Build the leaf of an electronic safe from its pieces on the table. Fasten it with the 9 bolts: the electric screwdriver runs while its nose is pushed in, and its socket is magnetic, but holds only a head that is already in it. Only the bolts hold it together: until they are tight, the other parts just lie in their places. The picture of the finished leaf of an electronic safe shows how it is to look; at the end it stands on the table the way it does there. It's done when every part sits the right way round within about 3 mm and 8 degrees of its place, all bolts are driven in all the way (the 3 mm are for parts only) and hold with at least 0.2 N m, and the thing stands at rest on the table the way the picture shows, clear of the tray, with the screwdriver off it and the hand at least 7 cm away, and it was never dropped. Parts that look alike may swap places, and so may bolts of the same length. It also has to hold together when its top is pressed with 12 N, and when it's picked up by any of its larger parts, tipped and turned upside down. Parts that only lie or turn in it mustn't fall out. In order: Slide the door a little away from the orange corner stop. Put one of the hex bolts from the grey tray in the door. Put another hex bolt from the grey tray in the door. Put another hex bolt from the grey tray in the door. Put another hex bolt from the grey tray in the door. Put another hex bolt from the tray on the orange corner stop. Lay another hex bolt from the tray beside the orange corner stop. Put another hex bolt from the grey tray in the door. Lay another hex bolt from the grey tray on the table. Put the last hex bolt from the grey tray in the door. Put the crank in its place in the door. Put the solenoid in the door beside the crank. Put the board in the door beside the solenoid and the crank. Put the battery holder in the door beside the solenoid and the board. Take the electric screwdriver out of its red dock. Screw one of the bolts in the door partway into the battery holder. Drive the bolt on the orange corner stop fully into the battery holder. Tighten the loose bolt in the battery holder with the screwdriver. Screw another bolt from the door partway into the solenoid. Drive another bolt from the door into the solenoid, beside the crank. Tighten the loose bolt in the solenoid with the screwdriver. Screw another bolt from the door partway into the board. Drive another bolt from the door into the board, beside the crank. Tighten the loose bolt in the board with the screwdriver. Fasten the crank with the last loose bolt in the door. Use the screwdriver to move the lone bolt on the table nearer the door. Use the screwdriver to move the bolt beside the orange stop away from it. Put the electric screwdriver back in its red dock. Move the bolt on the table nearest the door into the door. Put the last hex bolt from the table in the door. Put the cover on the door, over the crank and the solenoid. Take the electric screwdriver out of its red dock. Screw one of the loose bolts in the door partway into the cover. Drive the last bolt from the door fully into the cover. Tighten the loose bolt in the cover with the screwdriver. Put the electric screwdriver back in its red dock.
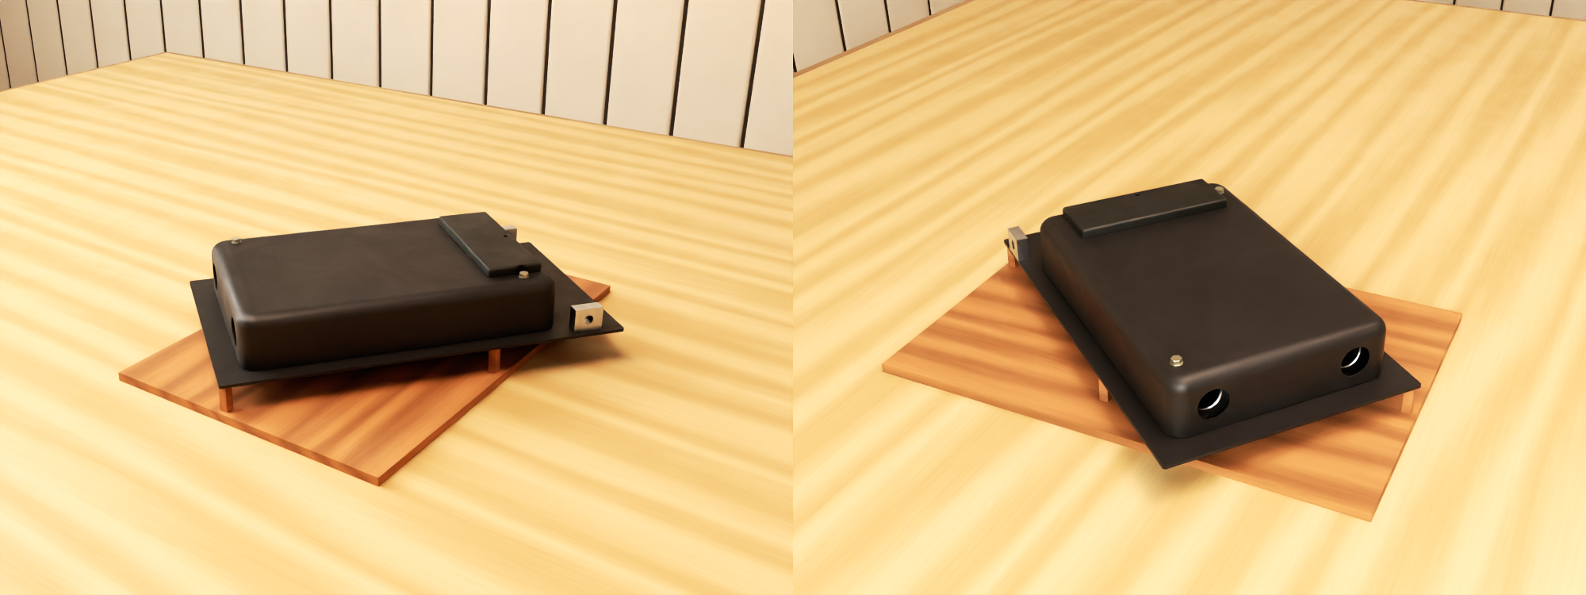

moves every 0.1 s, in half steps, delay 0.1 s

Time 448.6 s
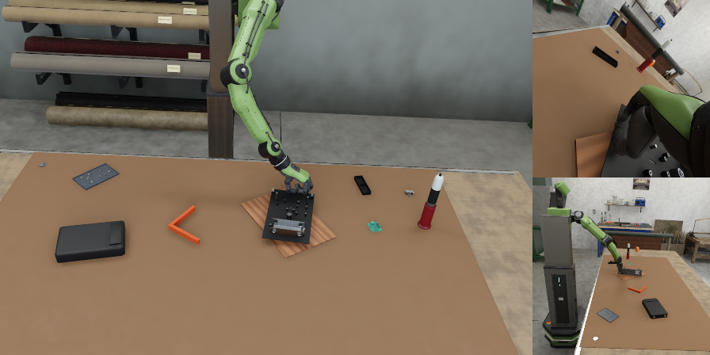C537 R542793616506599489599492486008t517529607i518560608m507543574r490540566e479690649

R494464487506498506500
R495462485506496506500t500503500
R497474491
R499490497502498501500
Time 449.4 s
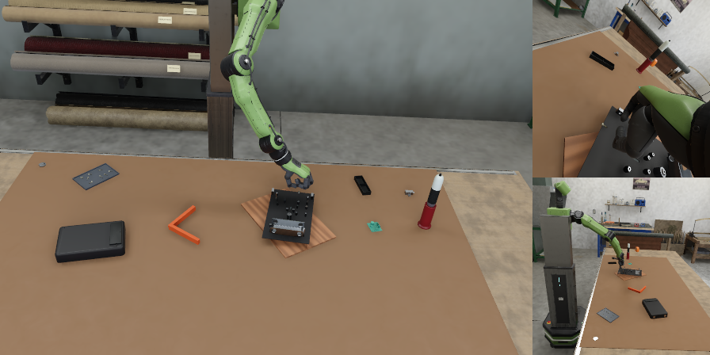C537 R541786613502600493599497488003t517533607i518560608m507543574r490540566e481681644

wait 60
R502500501500502500500
R510496507506514502500
R518492512509528504500
R525490514509536504500
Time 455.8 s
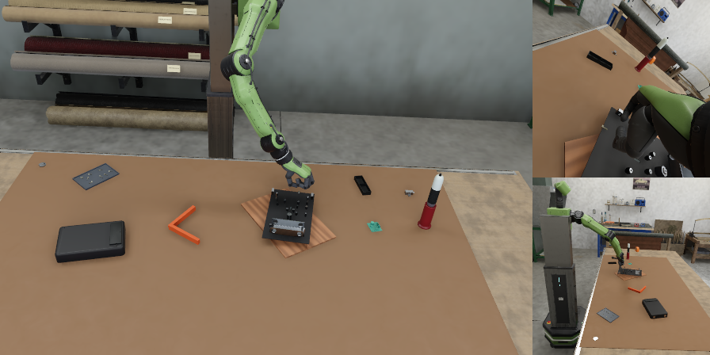C537 R543785614500600496598499478003t517533607i518560608m507543574r490540566e481680643

R526488515511536502500
R525488516510536499500
R522488517508536498500
R521486516508536498500
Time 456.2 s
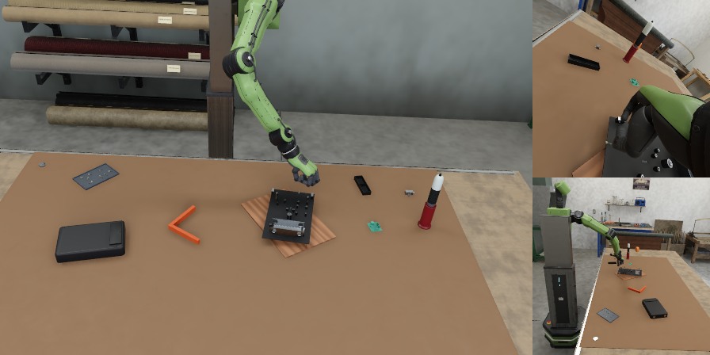C537 R548783617500600503588501453003t517533607i518560608m507543574r490540566e483677642

R520482518507536497500
R520480518507538497500
R519478519506538494500
R517476518506536494500
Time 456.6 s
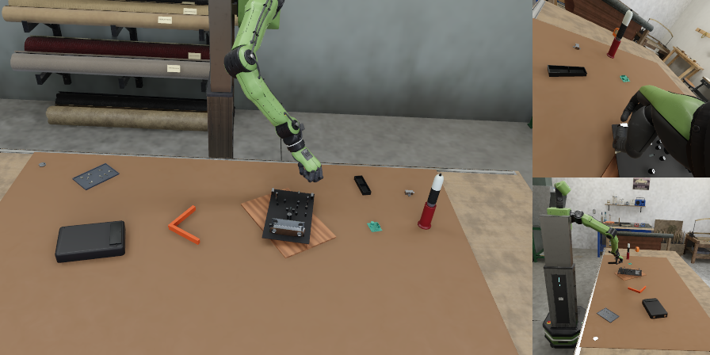C537 R552779620503600507575502434003t517533607i518560608m507543574r490540566e484675640

R514476519504536493500
R514476519503536492500
R511474519504536491500
R509470520502536489500
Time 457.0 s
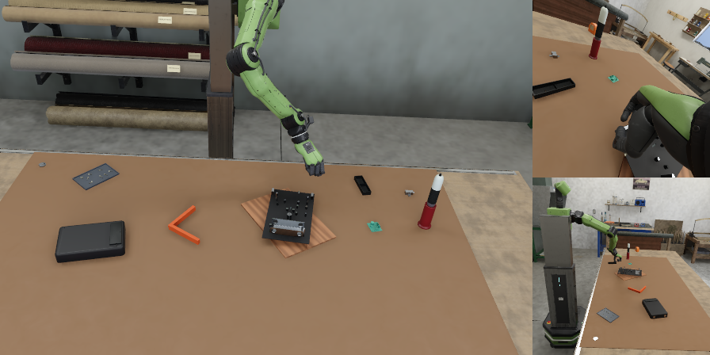C537 R556774624511599508556501417003t517533607i518560608m507543574r490540566e486672639

R507470522502536489500
R506468520500534488500
R502464518502534487500
R501462520500534486500
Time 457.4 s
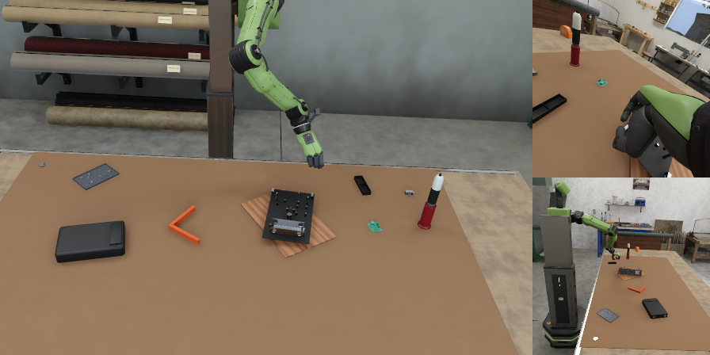C537 R557767628521598505533498406003t517534607i518560608m507543574r490540566e488670637

R500464522498534484500
R499462523499534483500
R499462521499530483500
R498476513498520489500
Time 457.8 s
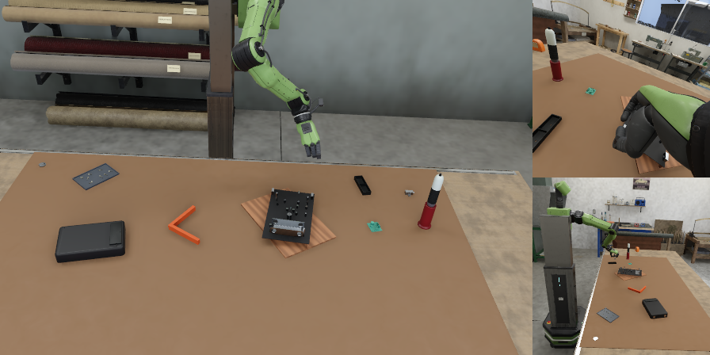C537 R558759632533594498508495400003t517534607i518560608m507543574r490540566e491666636

hold
hold
hold
hold
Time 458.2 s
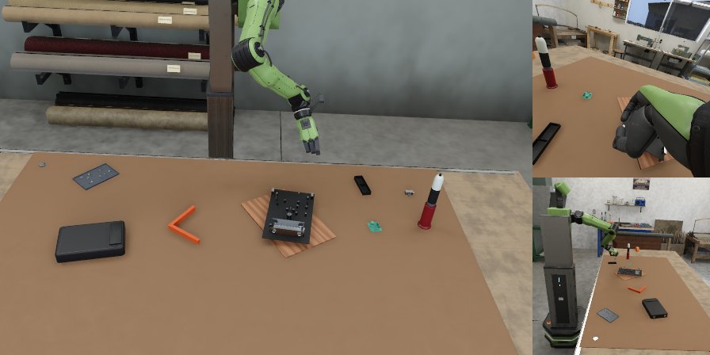C537 R558757632536593495502494400003t517534607i518560608m507543574r490540566e490667636

hold
B498500500
B494500500
B488500500
B481500500
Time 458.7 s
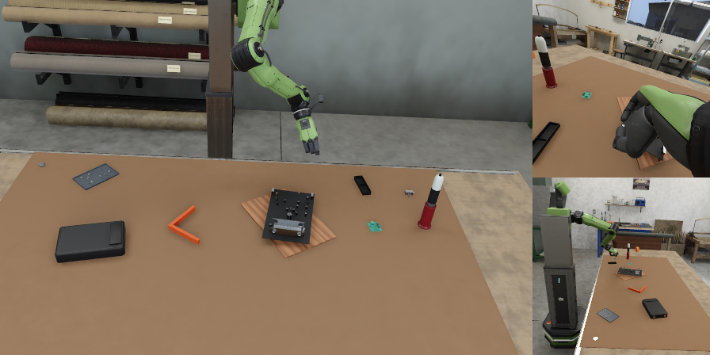C537 R557757632535593495502494400003t517534607i518560608m507543574r490540566e490667636

B475500500
B470500500
R497498501 B465500500
B460500500
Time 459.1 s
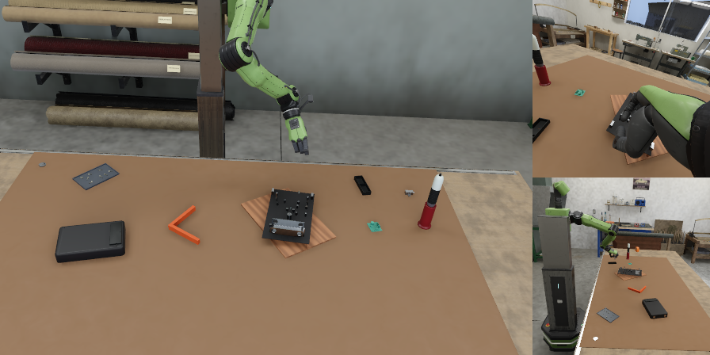C537 R546757632536593495502494400003t517534607i518560608m507543574r490540566e480667636

B455500500
B450500500
B445500501
B442500501
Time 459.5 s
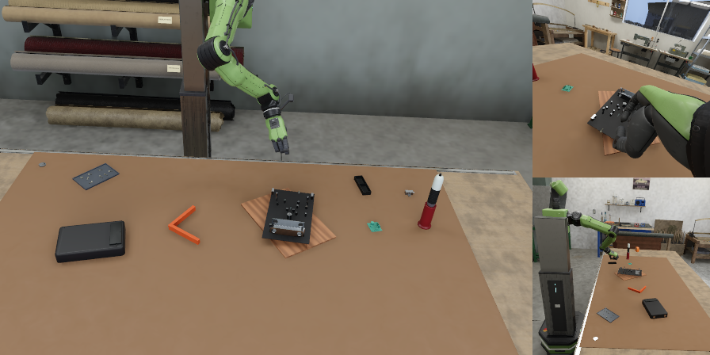C537 R527757631535593495502494400003t517534607i518560608m507543574r490540566e462667635

B438500500
B434500500
B431500500
B429500501
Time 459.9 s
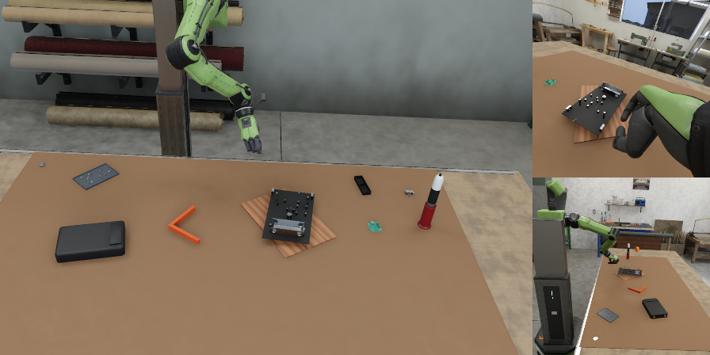C537 R497757630535593495502494400003t517534607i518560608m507543574r490540566e430667634

B427500500
B425500500
B423500500
B422500501
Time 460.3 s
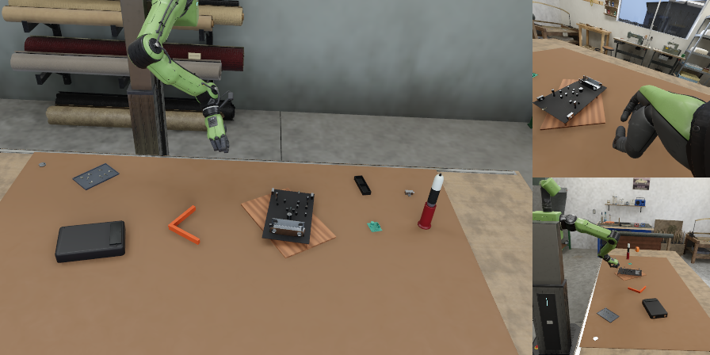C537 R470757629536593495502494400003t517534607i518560608m507543574r490540566e407667632

B421500501
B421500501
B422500500
B424500500
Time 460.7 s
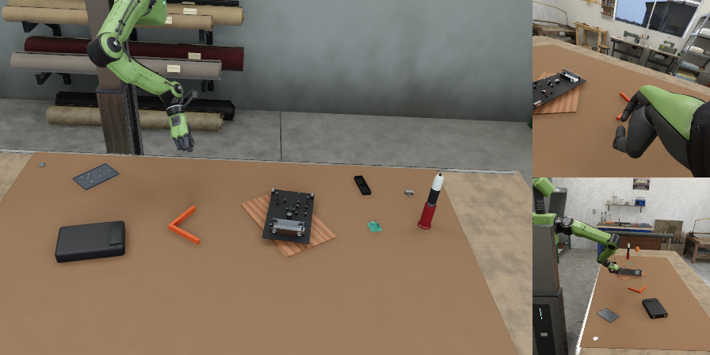C537 R434757627536593495503494400003t517534607i518560608m507543574r490540566e367667631

B425500500
B426500501
B427500500
B430500500
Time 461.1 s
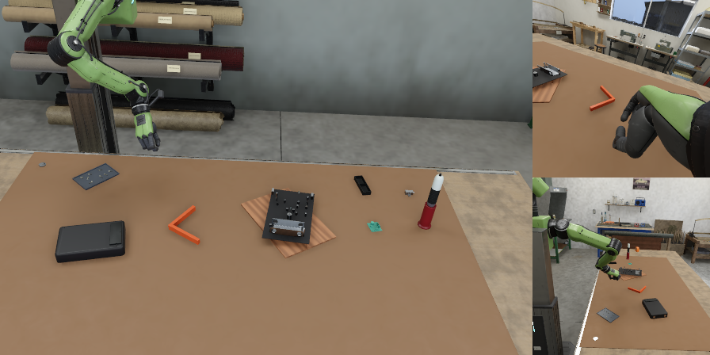C537 R407757626536593495503494400003t517534607i518560608m507543574r490540566e344667630

B433500500
B437500501
B441500501
B445500500
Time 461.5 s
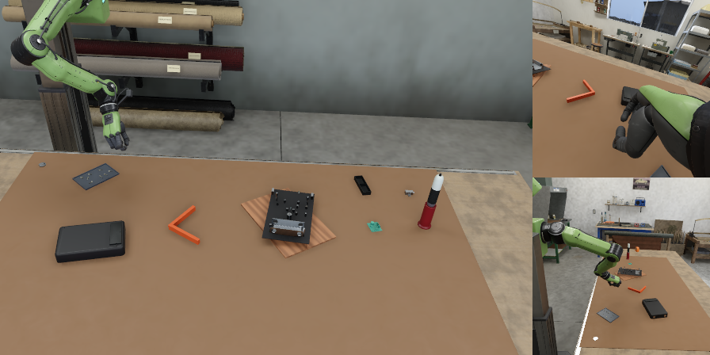C537 R380757625536593495503494400003t517534607i518560608m507543574r490540566e316667628

B449500500
B453500500
B458500500
B463500500
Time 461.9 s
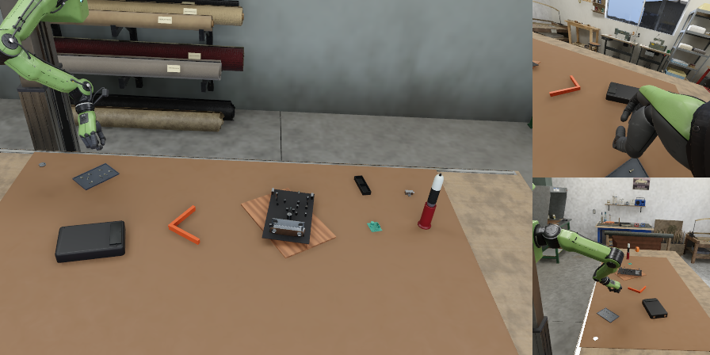C537 R357757624536593495503494400003t517534607i518560608m507543574r490540566e290667627

B468500500
B474500500
B480500500
B486500500
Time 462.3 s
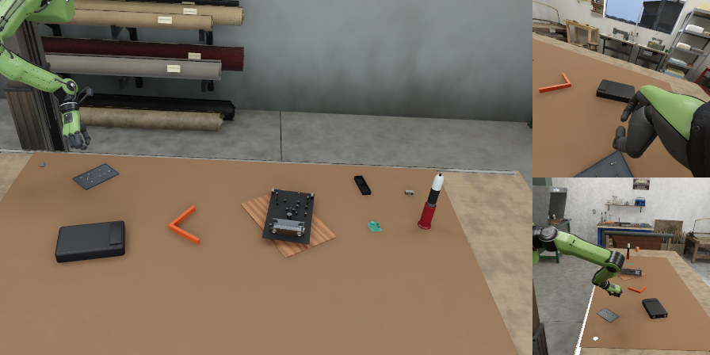C537 R346757623536593495503494400003t517534607i518560608m507543574r490540566e281667627

B491500500
hold
hold
hold
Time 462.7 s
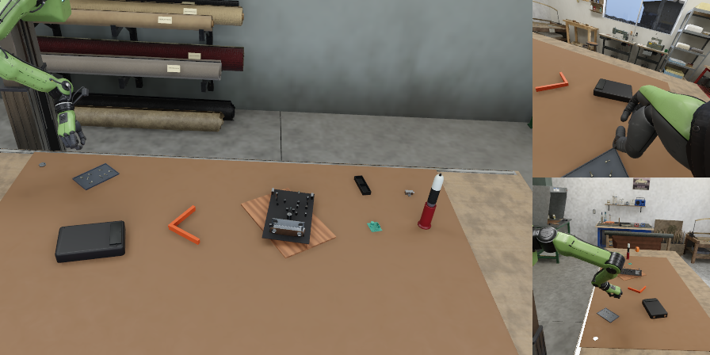C537 R343757623536593495503494400003t517534607i518560608m507543574r490540566e276667626

hold
hold
hold
hold
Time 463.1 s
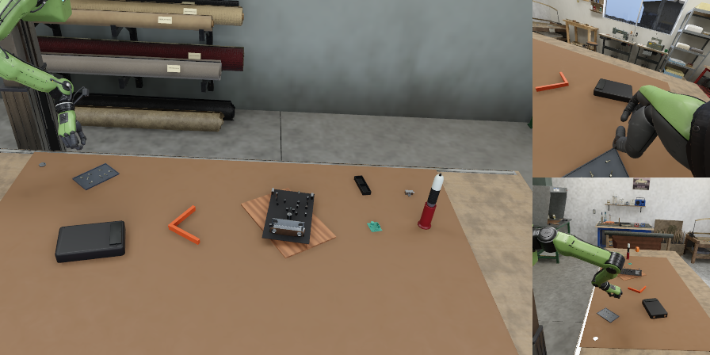C537 R343757623536593495503494400003t517534607i518560608m507543574r490540566e277667626

hold
hold
hold
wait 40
R500504500
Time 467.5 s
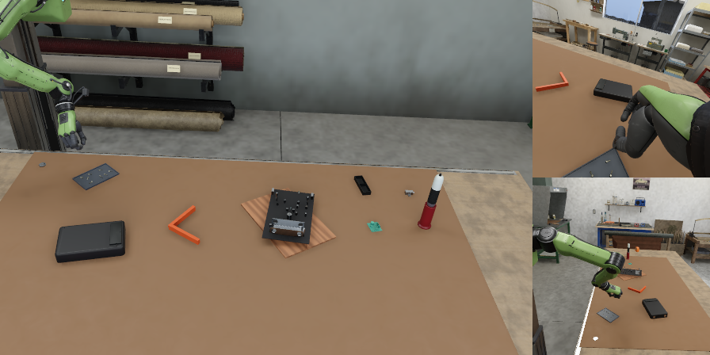C537 R343757623536593495503494400003t517534607i518560608m507543574r490540566e277667626

R500514500e500516500
R500532500e504530498
R499548502e504544498
R499556502e501554498
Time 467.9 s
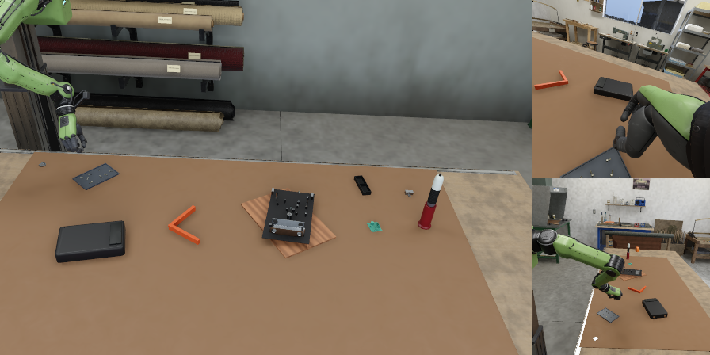C537 R343763623536593495503494400003t517534607i518560608m507543574r490540566e276673627

R499556502e503556499
R502552501e504552498
R501540503e507540497
R501524503
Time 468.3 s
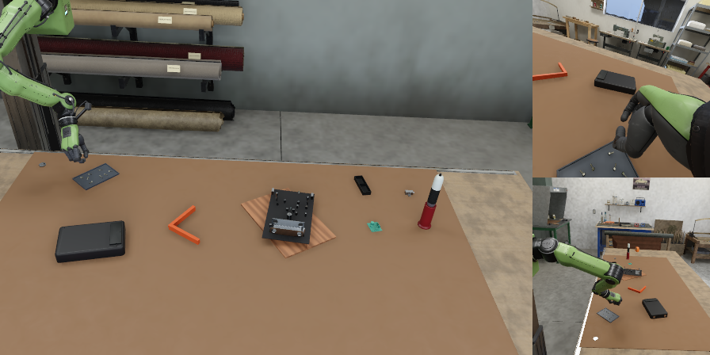C537 R344773623536593496503495400003t517534607i518560608m507543574r490540566e275681627

hold
hold
hold
hold
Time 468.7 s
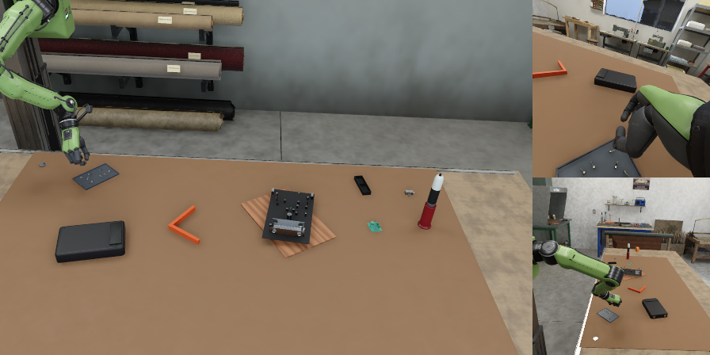C537 R344774623535593495503494400003t517534607i518560608m507543574r490540566e276685627

hold
hold
R500506500e507500497
R500518500e507514497
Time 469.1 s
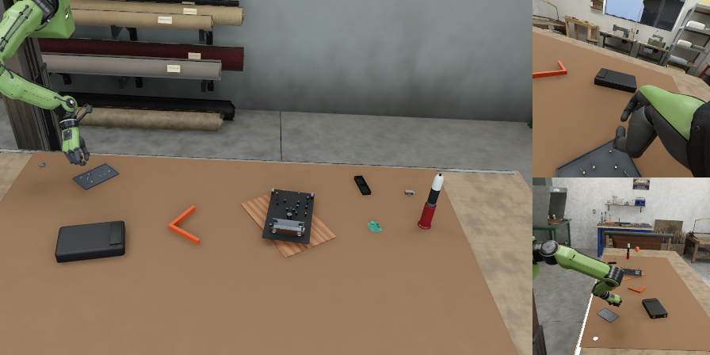C537 R344775623536593495503494400003t517534607i518560608m507543574r490540566e276685627

R500536500e504532498
R500550500e500548500
R499558502e500556500
R499556502e503556499
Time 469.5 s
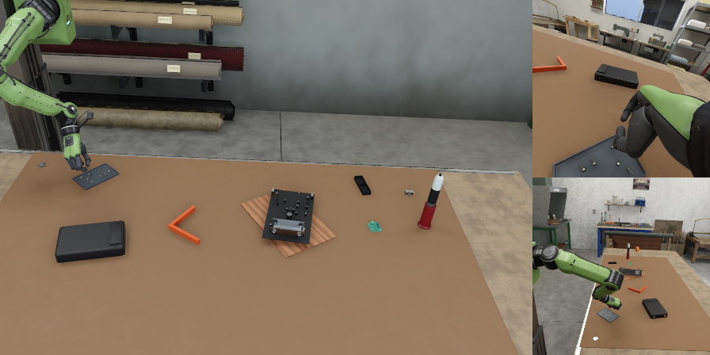C537 R344783623536593496503494400003t517534607i518560608m507543574r490540566e276691627

R499550502e507550497
R501538503e508536496
R501520503
hold
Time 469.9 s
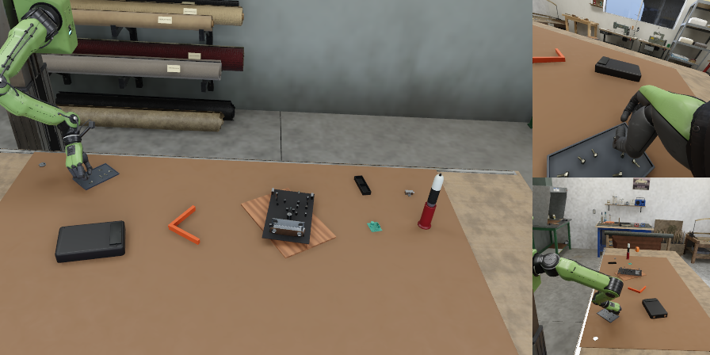C537 R344792623536593495503494400003t517534607i518560608m507543574r490540566e277701626

hold
hold
hold
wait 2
R492500502500502500500
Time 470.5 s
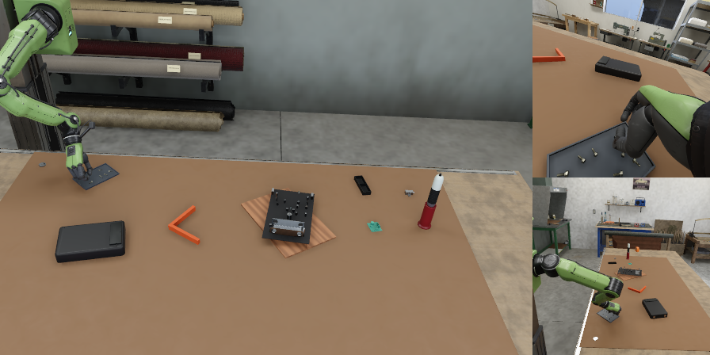C537 R344792623536593495503494400003t517534607i518560608m507543574r490540566e276701626

R482500505500504500500
R478498507499504502500
R477500506499504502500
R483500503
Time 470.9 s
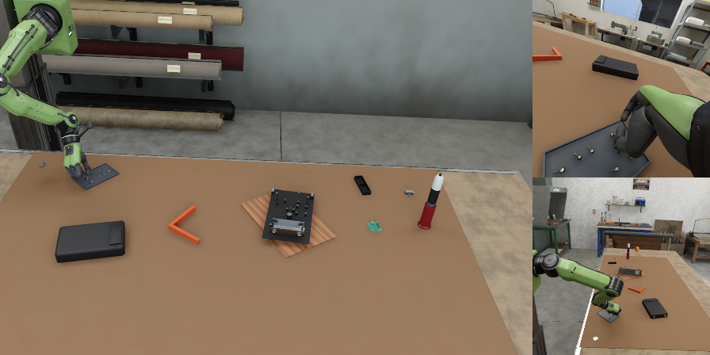C537 R341792624535594495501494400003t517534607i518560608m507543574r490540566e277700626

R492500502500502500500
hold
hold
hold
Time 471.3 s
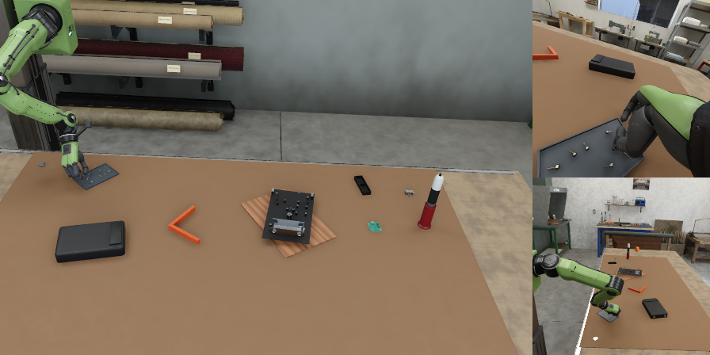C537 R339792624534594494499494400003t517534607i518560608m507543574r490540566e277699626

hold
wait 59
R504504501
R513514499503498499500
R517520499
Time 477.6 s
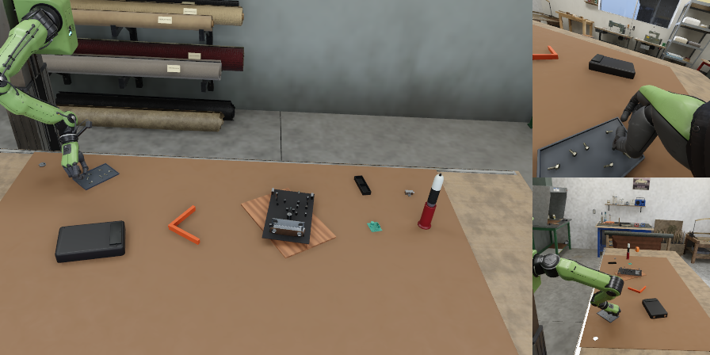C537 R339792624534594494499494400003t517534607i518560608m507543574r490540566e276700626

R517520499506498499500
R514520500504500498500
R512520500503504499500
R506518502500508500500
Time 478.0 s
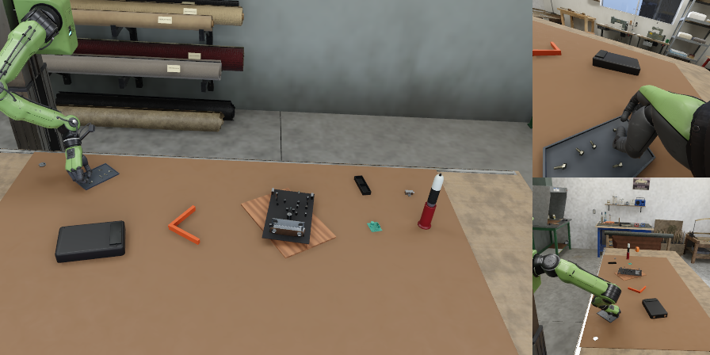C537 R342797624535594498500498400003t517534607i518560608m507543574r490540566e270711631

R503514502500508500500
R502510501500506500500
R502508501500506500500
R501504503
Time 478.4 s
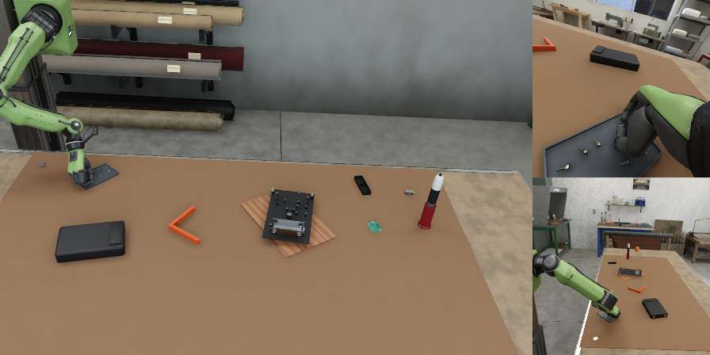C537 R343800625534594496495498400003t517534607i518560608m507543574r490540566e268717634

R501502503500502500500
hold
hold
hold
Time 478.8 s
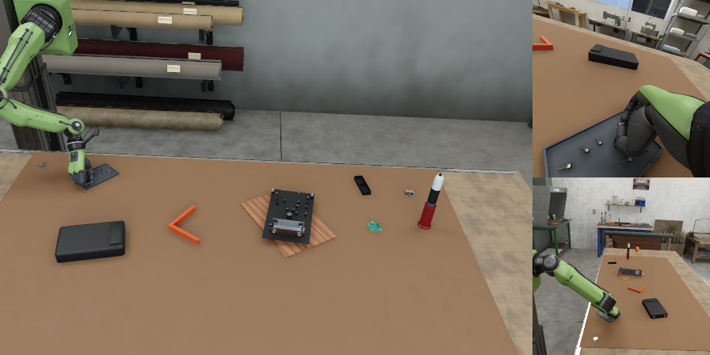C537 R343800625534594496493498400002t518535606i518560608m507543574r490540566e267719636

hold
Rt500502501i501495500
hold
Ri501495500
R499500497t500502500i500495499
Rt500502500i500495500
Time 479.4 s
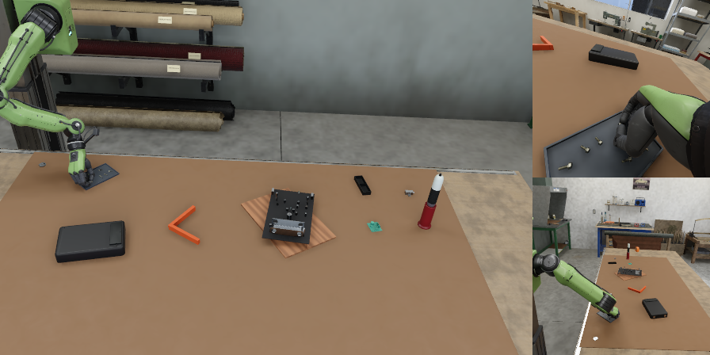C537 R343800625534594496493498400000t518537606i519555608m507543574r490540566e267719636

Rt499500500i500499500
Rt500500499i501499499m499500499
Rt500504498i501495497m500500497r500500498
Rt501505498i501494497r500500497
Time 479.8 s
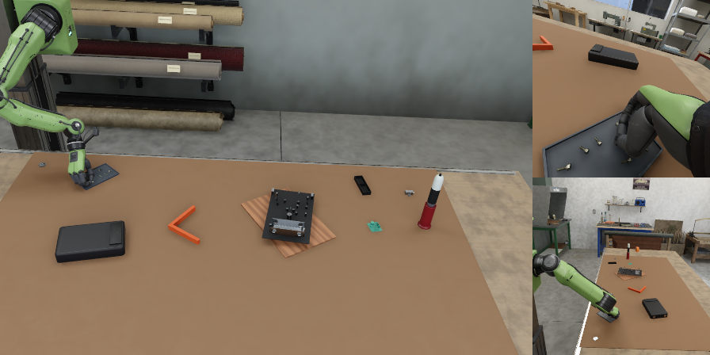C537 R343800625534594496493498400000t518538606i520552607m506544574r490540566e267719635

Rt501505498m500500497r500500497
R502500501t501506497i501494497m500500497r500500497
Rm500500497r500500497
Rm500500497r500500497
